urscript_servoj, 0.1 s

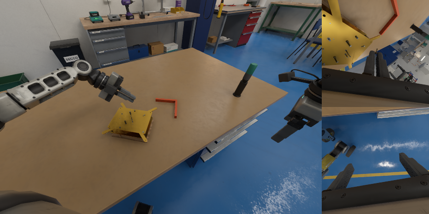R joints 80 63 -74 107 88 -98 -10, 423 -300 194, 0 0 -100, 79 -61 0, 108. L joints 46 62 -48 89 116 -67 47, 482 239 151, 16 -75 -64, 52 -48 71, 6. Torso joints 387. Base. Head 14 45. Camera 119 19 503, 69 17 -71, 24 -97 0
servoj([1.3987, 1.1033, -1.2831, 1.8642, 1.5326, -1.7189, -0.1745]) # right
rq_move(5) # right
servoj([0.8024, 1.0739, -0.8315, 1.5573, 2.0238, -1.1664, 0.8183]) # left
rq_move(241) # left
set_torso([0.387])
set_base([0.000, 0.000, 0.0000])
set_head([0.2390, 0.7858])

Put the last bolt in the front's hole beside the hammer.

servoj([0.7692, 1.0882, -0.8179, 1.5195, 2.0946, -1.1601, 0.8884]) # left
rq_move(254) # left
set_base([0.000, 0.000, 0.0001])
